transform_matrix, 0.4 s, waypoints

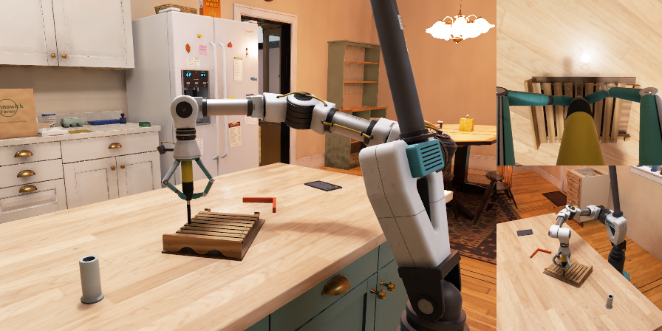R 670 172 97, 0 -1 -100, 1 -100 1, 20, tips 0 -17 166, 16 7 166, -12 7 166. Base. Camera -239 854 446, 68 -70 -20, -72 -69 -1
matrix: 1.000 0.006 0.000 0.670 0.006 -1.000 -0.007 0.172 0.000 0.007 -1.000 0.097; gripper: 0.020; thumb: 0.000 -0.017 0.166; index: 0.016 0.007 0.166; middle: -0.012 0.007 0.166
base: 0.000 0.000 0.000

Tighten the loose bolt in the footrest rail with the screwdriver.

matrix: 1.000 -0.003 -0.001 0.670 -0.003 -1.000 -0.006 0.172 -0.001 0.006 -1.000 0.093; gripper: 0.005; thumb: 0.000 0.003 0.153; index: -0.013 -0.008 0.142; middle: 0.006 -0.005 0.151
